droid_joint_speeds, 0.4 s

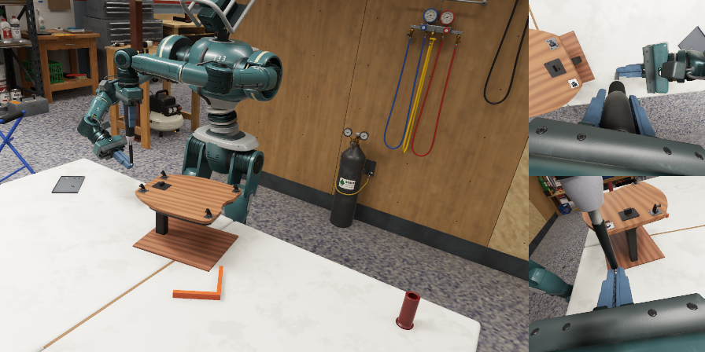R joints 46 41 -63 85 -61 56 -80, 460 -61 191, -7 88 -47, 100 8 0, 2. L joints 95 4 -87 78 -85 95 53, 459 -49 351, 0 1 -100, -36 -93 -1, 35. Torso joints 487. Base. Camera 1405 1003 808, -80 -44 -41, -52 85 10

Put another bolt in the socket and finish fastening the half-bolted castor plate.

[0.00, 0.02, 0.01, 0.01, 0.01, 0.02, 0.00, 0.85, 0.01, 0.00, 0.00, 0.00, 0.00, 0.01, 0.00, 0.81, 0.000, 0.000, 0.000, 0.000]
